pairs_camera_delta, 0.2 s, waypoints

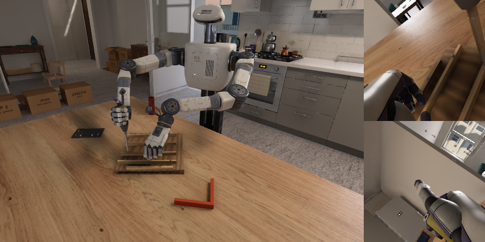R -195 -35 820, 78 5 -62, -62 10 -78, 0, tips 68 94 79, 22 47 86, 5 43 83, -11 41 80, -29 46 76. L -117 153 885, -2 90 43, 50 -36 78, 3, tips 17 -34 107, 18 -60 108, 7 -43 74, -10 -40 66, -22 -39 59. Base. Camera 564, 1 -90 -43

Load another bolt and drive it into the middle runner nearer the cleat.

R: position x=+3 y=+0 z=-1 rotation rx=+0.0 ry=-0.2 rz=+0.2 thumb thumb_x=-3 thumb_y=+1 thumb_z=+1 index index_x=+0 index_y=-2 index_z=-4 middle middle_x=+0 middle_y=+0 middle_z=-5 ring ring_x=+0 ring_y=+1 ring_z=-5 little little_x=+0 little_y=-1 little_z=-2 | L: position x=+0 y=+0 z=+0 grip=+1 thumb thumb_x=+0 thumb_y=+0 thumb_z=+0 index index_x=+0 index_y=+0 index_z=+0 middle middle_x=+0 middle_y=+0 middle_z=+0 ring ring_x=+0 ring_y=+0 ring_z=+0 little little_x=+0 little_y=+0 little_z=+0
